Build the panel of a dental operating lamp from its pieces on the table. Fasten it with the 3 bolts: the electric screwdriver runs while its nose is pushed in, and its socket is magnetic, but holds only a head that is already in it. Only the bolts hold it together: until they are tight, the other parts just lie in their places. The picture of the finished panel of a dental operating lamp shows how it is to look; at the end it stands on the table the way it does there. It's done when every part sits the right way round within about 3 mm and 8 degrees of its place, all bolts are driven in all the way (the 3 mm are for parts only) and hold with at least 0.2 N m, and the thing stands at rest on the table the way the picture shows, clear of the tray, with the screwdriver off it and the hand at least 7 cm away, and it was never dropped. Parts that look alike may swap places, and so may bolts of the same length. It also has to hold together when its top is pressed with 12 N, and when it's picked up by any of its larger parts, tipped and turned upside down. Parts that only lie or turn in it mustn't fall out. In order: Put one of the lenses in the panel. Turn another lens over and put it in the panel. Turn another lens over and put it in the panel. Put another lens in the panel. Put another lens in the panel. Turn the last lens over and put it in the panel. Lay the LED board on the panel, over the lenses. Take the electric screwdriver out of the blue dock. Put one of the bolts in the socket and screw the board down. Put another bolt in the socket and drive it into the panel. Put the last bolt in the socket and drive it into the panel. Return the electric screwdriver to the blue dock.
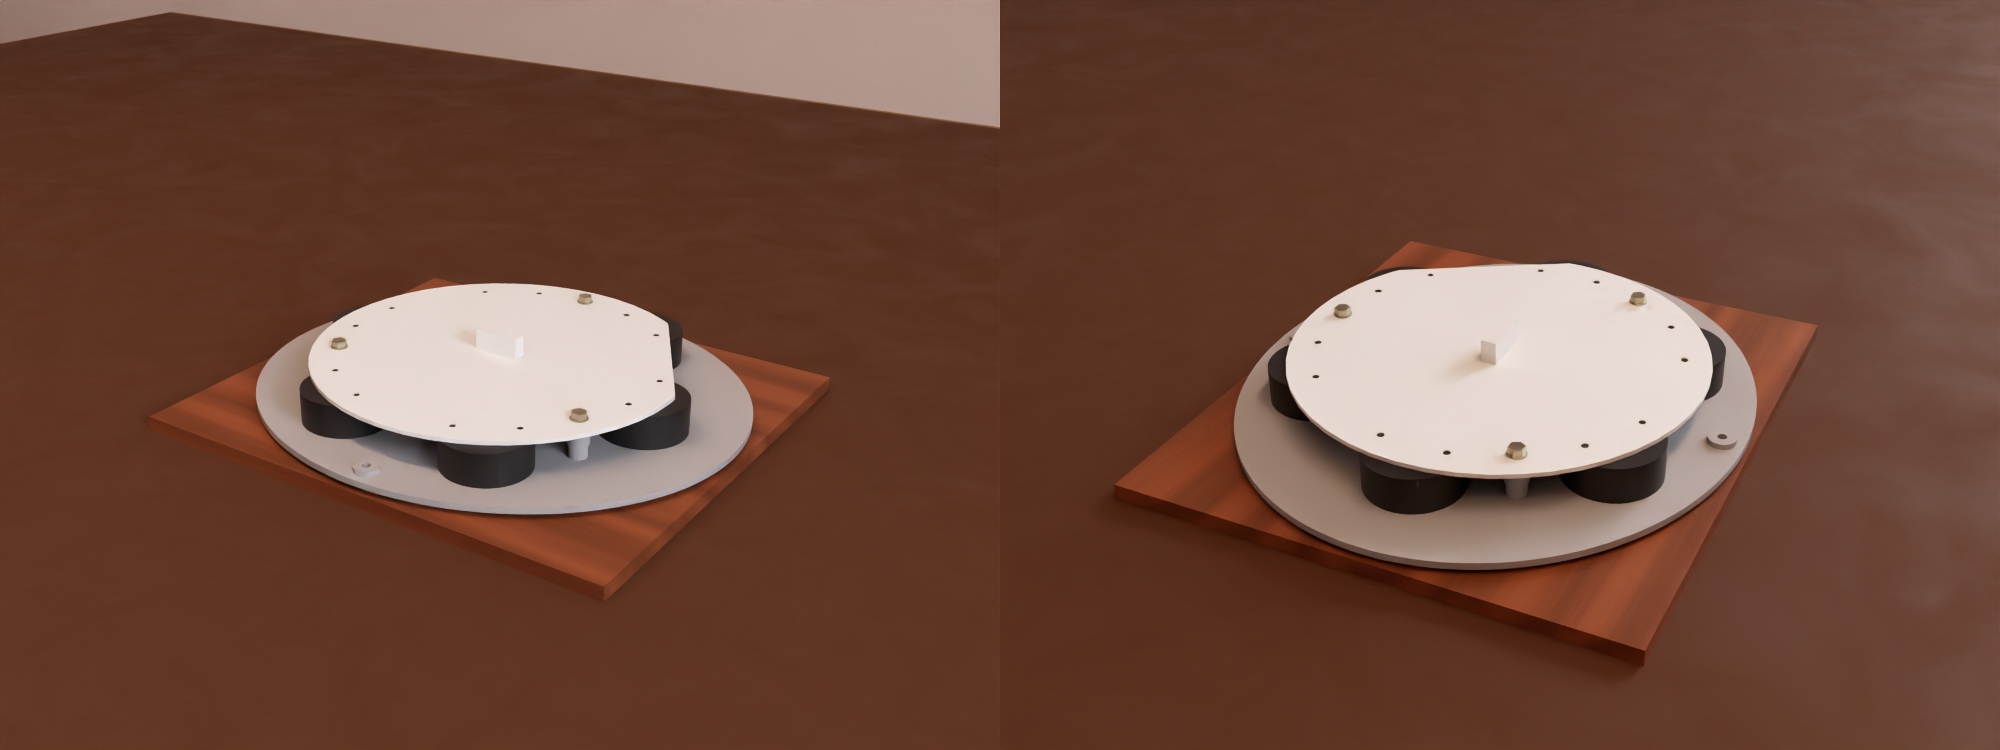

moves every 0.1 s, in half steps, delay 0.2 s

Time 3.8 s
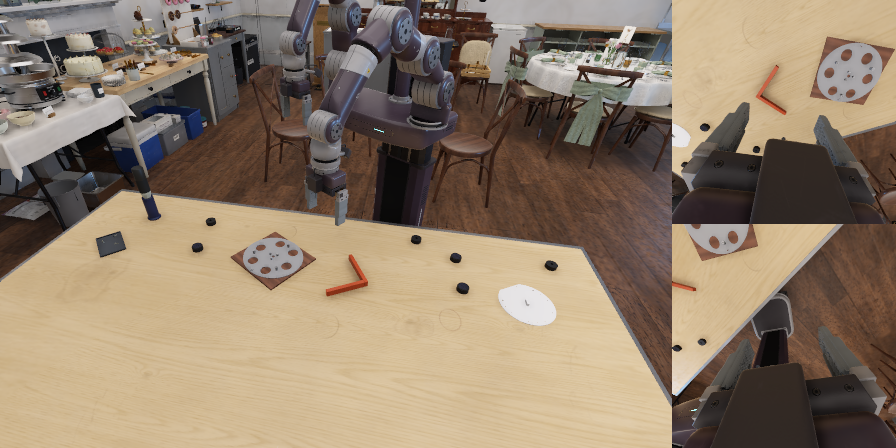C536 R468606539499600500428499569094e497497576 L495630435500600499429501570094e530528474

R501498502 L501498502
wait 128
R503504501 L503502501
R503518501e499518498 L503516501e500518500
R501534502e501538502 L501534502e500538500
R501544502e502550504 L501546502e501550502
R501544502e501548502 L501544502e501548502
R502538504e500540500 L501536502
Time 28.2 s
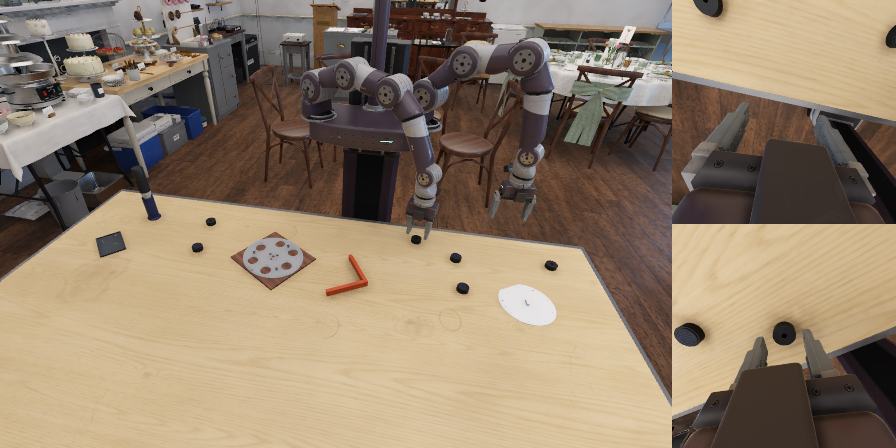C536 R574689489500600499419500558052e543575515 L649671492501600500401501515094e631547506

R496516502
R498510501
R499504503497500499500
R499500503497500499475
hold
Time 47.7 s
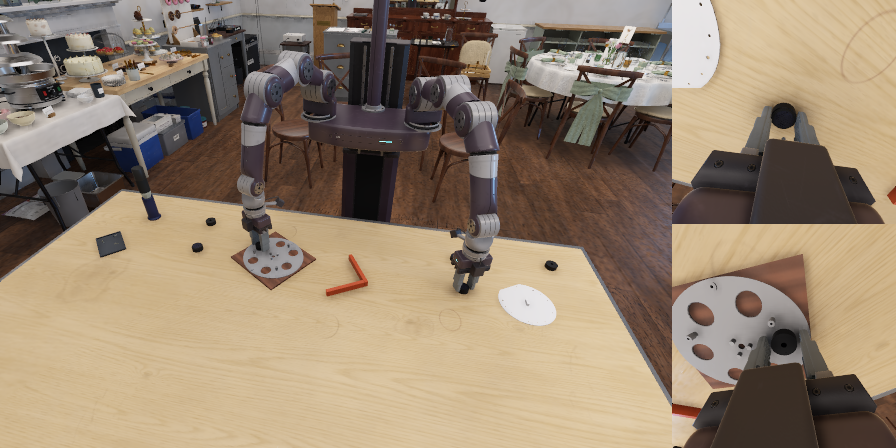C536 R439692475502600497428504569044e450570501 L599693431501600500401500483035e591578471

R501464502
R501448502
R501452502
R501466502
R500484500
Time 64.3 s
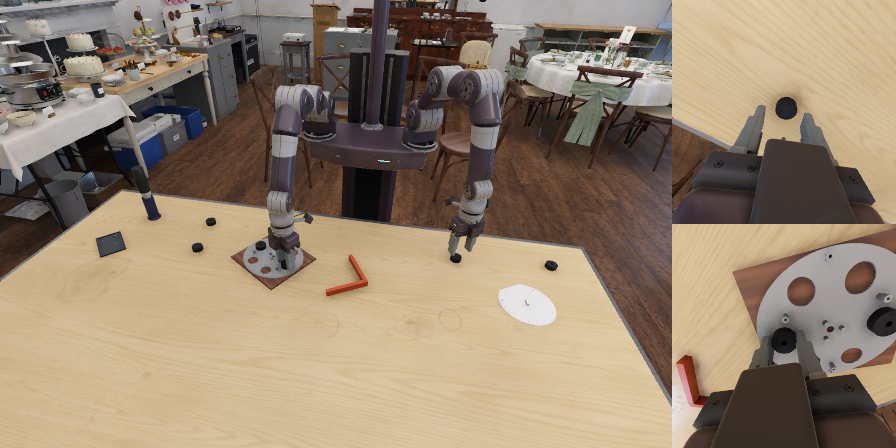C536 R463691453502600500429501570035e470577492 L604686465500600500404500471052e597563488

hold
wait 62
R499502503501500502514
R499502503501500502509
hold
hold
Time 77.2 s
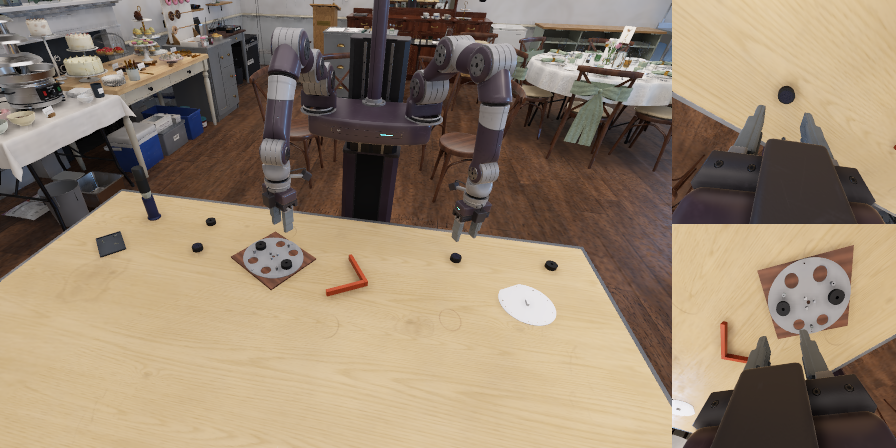C536 R463654453501600501429500570044e471542496 L604677465500600501404500471052e599552481

L499532503
L499512503
hold
hold
L498498501498500501500
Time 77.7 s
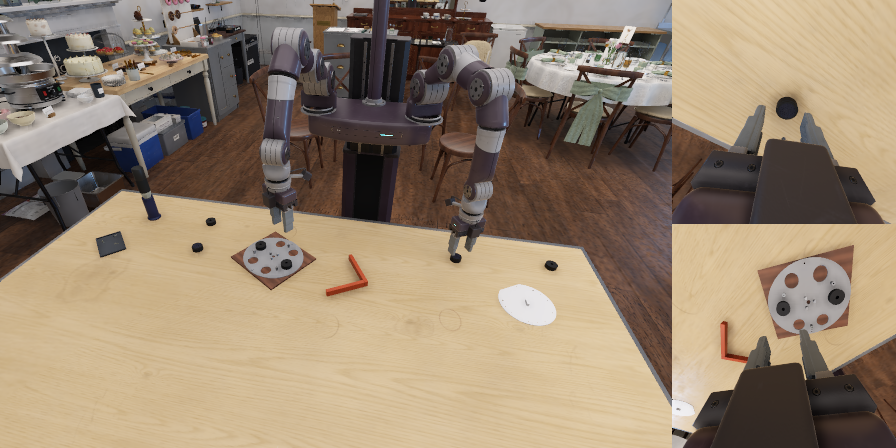C536 R463654453501600501429500570044e471542496 L604686465500600500404500471052e599560479

hold
hold
hold
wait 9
L497504503
L495514504
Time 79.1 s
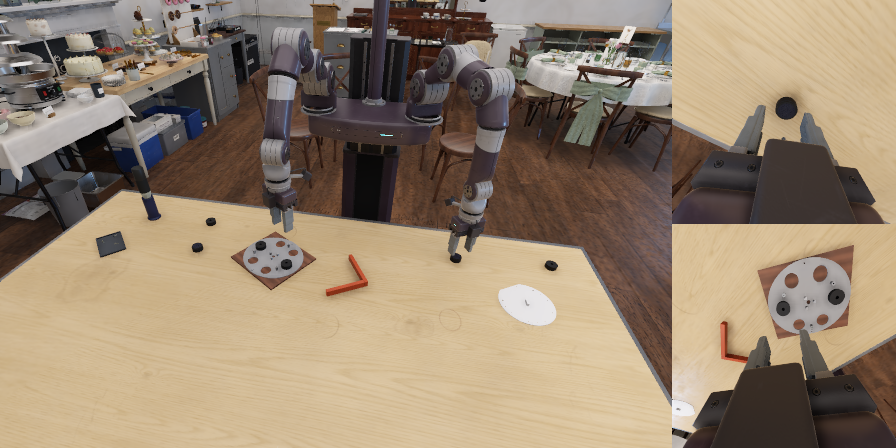C536 R463654453501600501429500570044e471542496 L604686465500600499404500471052e600560479

L494524502
L494530502499500498500
L496524502
L498512501
L499504503
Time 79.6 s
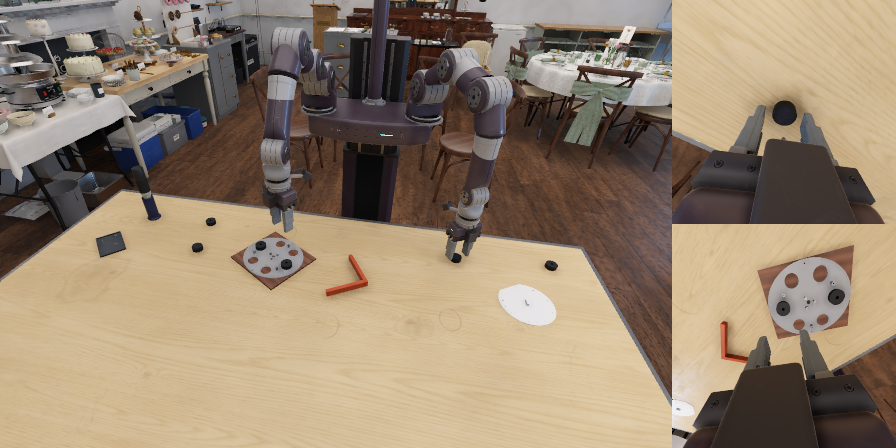C536 R463654453501600501429500570044e471542496 L603692466500600500404500471052e599565478

L499500503500500500500
L499498503
hold
L499498503500500500475
hold
hold
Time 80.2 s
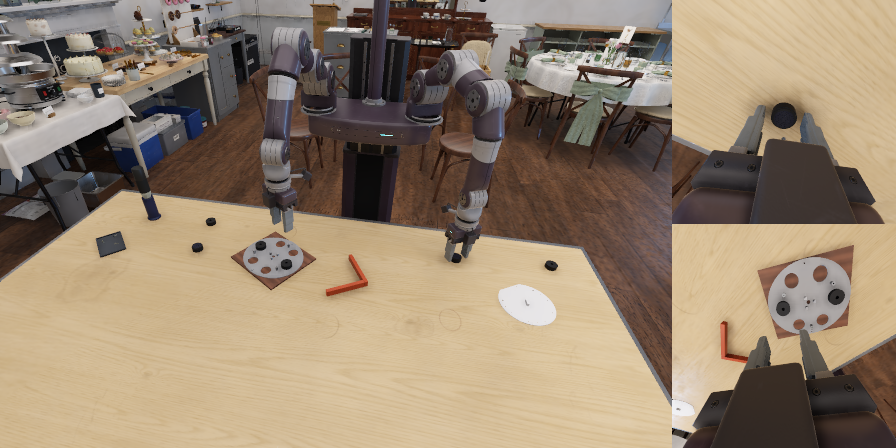C536 R463654453501600501429500570044e471542496 L603693465501600500404500471052e599567478

hold
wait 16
R499498503500500500508
R496498495496496500500 L501488502
R489500485490492502500 L500478500
R476502469477482507500 L497462488493506499500
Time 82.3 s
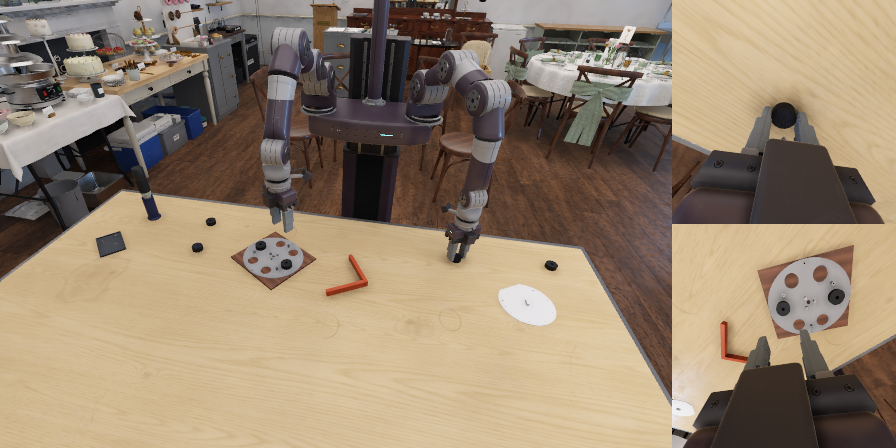C536 R463654453501600500429500570052e471542496 L603693466501600500404500471035e599566478

R463504448467470514500 L496448469485514495500
R453502440458462520500 L491450443475524493500e476464525
R447502436456460525500e482512499 L487460417465534489500e467486536
R450500439455460528500 L473468405458540492500
R455496441454460530500 L459468402455542495500
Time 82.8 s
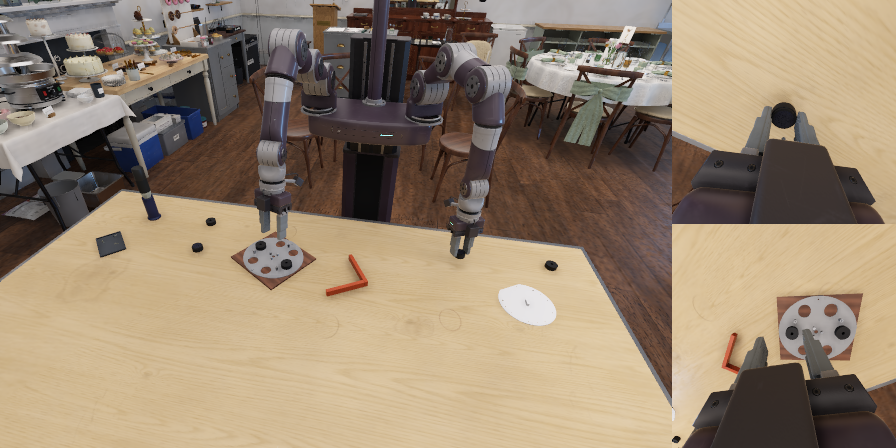C536 R455656441493596474414507550052e468544496 L602683456504599486401501483035e594558483

R474504448453458528500 L439476413456542503500
R497496451452458520500 L423472422456542510500
R533496464455454506500 L409474439459542517500
R562496476458450494500 L399472451463542520500
R589498495464450481500 L393472467467540525500
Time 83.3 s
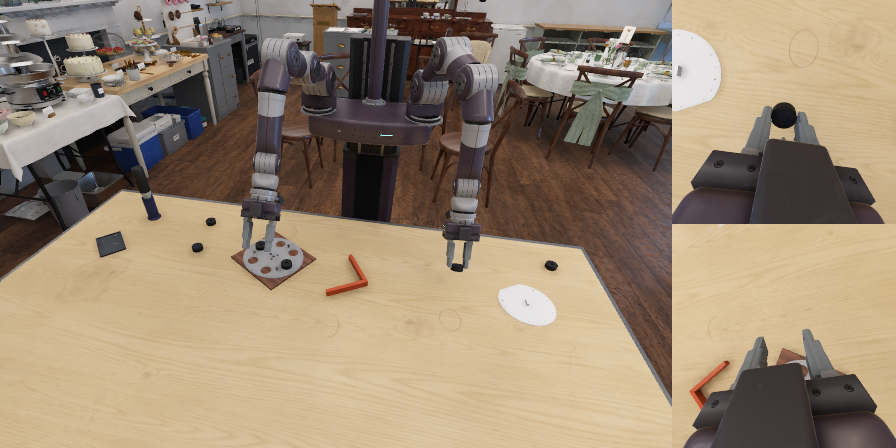C536 R450655426492576435401500512052e463551494 L587675433491586450402502520035e589559481

R606498514470448469500 L389472479471540530500
R612498535476448463500 L388474497476542532500
R609498552483450459500 L388476513482542534500
R602496566488452457500 L390474527485542537500
R597494576495454457500 L392474541488544538500
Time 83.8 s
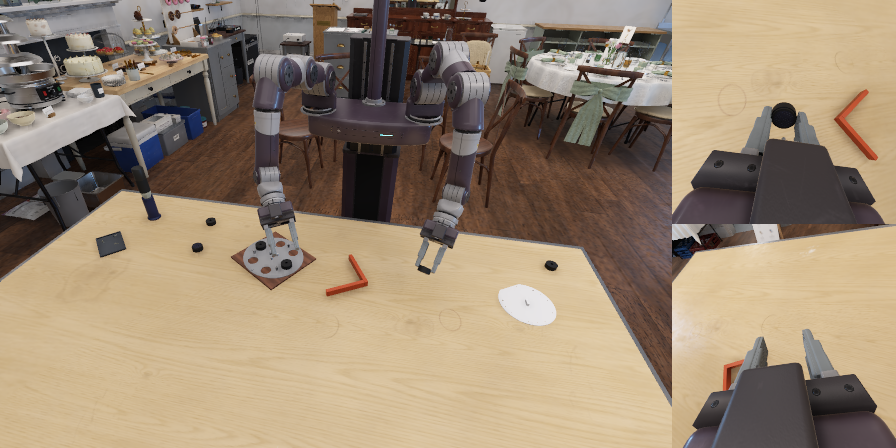C536 R472655427534554423406517470052e459558493 L562669426457567440415492552035e585563479

R589496586501454456500 L398474556492544538500
R579496595503454455500 L404474566497546538500
R567494602507456454500 L413472578501546539500
R560494605511456454500 L422474587506546539500
R551494606514456457500 L434474595510548539500
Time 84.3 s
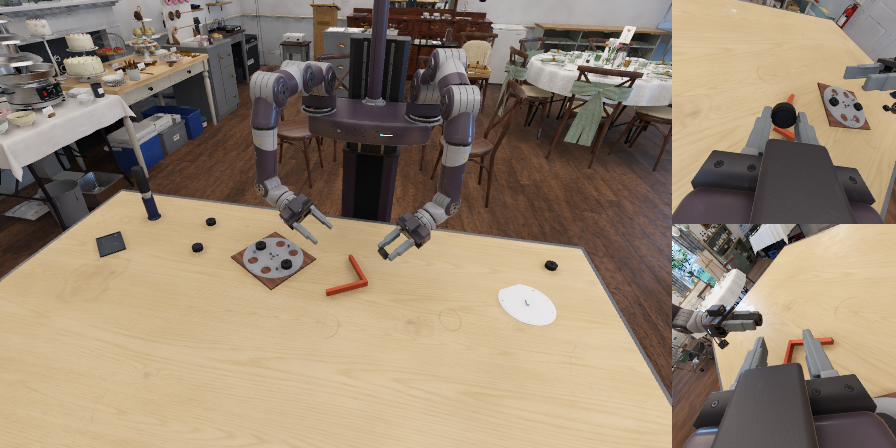C536 R496654447578530445437546437052e455569493 L534663437419542459446475580035e581571476

R541494602515460459500 L446474603513550540500
R527494580511470469500 L461476603516550537500
R515494552507480482500 L473478600518546533500
R506496526504488490500 L485482578515536524500
L492488553511524515500
